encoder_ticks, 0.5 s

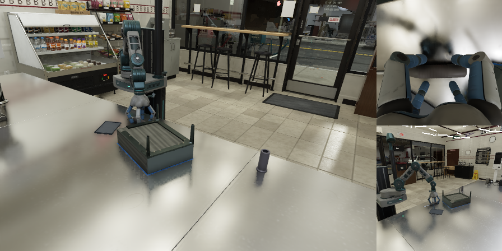R joints -44 -11 38 108 -1 32 20, 400 438 786, 1 4 -100, 81 59 3, 81, tips 0 -51 157, 50 0 157, 0 49 157, -50 0 157. Torso joints 569. Base. Camera 1318 1384 1358, -76 -51 -41, -58 82 5
1551,1918,2481,3275,2036,2407,2272,81,0,-51,157,50,0,157,0,49,157,-50,0,157,569,0,0,2048

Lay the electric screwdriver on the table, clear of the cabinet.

1551,1918,2461,3278,2035,2425,2273,81,0,-50,157,49,0,158,0,50,157,-50,0,157,569,0,0,2048
